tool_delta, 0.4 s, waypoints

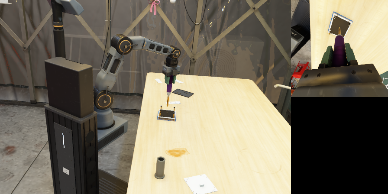R 185 610 1601, -1 100 1, 90 0 44, 32. Base. Camera 1613, 2 41 91, 100 -5 0

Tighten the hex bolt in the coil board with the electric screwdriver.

R497499513500500500468 B500500499
